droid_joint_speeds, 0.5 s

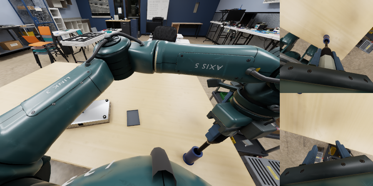R joints 80 63 -70 95 -94 102 -89, 470 -361 182, -1 1 -100, 87 50 0, 60. L joints 105 -19 -83 84 -76 94 122, 273 -185 244, -1 0 -100, 32 -95 0, 33. Torso joints 337. Base. Head 10 41. Camera 113 15 514, 74 13 -66, 17 -98 0

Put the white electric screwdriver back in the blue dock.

[0.00, 0.00, 0.00, 0.00, 0.00, 0.00, 0.00, 0.46, -0.07, 0.00, -0.09, 0.03, -0.06, -0.08, 0.01, 1.00, 0.000, 0.000, 0.000, 0.000, 0.00, 0.00]
